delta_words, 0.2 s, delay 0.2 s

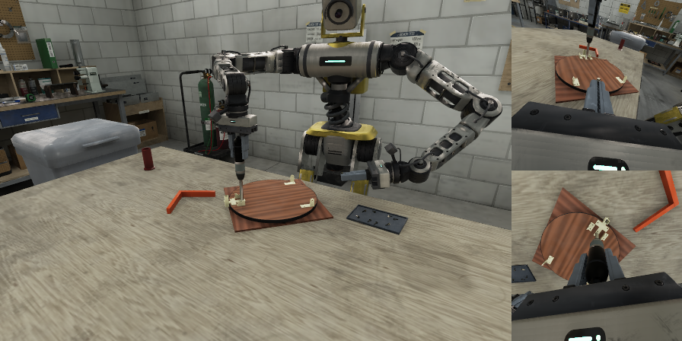R -62 300 890, 0 100 0, -87 0 49, 31. L 265 380 872, -97 15 19, 20 0 98, 2. Base. Camera 481, -1 37 93, 100 4 0

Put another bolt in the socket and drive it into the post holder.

R left 1 down 6 away 1 tipaway 0 close 10 L right 0 close 1 B500500500
